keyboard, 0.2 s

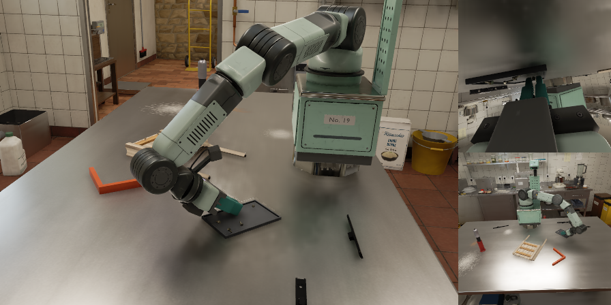R 20 448 818, 69 57 44, -54 0 84, 9. Camera 469, 1 36 93, 100 -3 0

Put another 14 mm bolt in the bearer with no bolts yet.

> x3
